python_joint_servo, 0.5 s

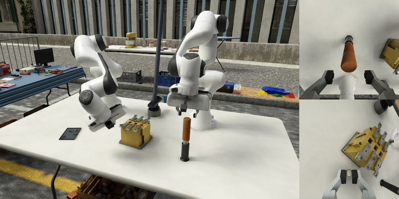R joints 2 39 30 94 3 85 -11, 525 -52 158, -64 2 -77, -51 74 45, 11. L joints 0 -17 2 149 1 48 -178, 474 343 259, 0 0 -100, 0 -100 0, 60. Camera 1435 523 689, -87 -34 -35, -36 93 0
right.servo_j([0.035, 0.681, 0.528, 1.648, 0.051, 1.489, -0.188])
right.gripper.move(0.011)
left.servo_j([-0.001, -0.302, 0.041, 2.603, 0.013, 0.837, -3.113])
left.gripper.move(0.060)

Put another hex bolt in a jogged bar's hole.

right.servo_j([0.169, 0.705, 0.491, 1.576, 0.140, 1.561, 0.252])
right.gripper.move(0.000)
